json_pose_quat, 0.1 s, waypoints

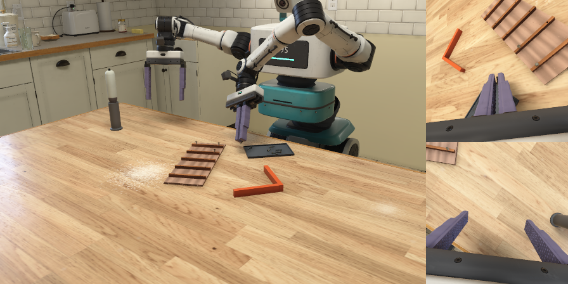R 424 -328 889, 21 11 -97, 46 -89 0, 117. L 447 39 813, 62 34 -71, 2 -91 -42, 6. Base. Camera 1455 799 1275, -71 -62 -35, -65 76 -3
{"right": {"position": [0.424, -0.328, 0.889], "rotation": [0.028, -0.965, -0.234, -0.115], "gripper": 0.117}, "left": {"position": [0.447, 0.039, 0.813], "rotation": [0.208, -0.922, 0.063, -0.319], "gripper": 0.006}, "base": [0.000, 0.000, 0.000]}

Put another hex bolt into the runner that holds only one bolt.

{"right": {"position": [0.424, -0.327, 0.889], "rotation": [0.030, -0.965, -0.234, -0.118]}, "left": {"position": [0.461, 0.021, 0.815], "rotation": [0.249, -0.895, 0.249, -0.273], "gripper": 0.005}}
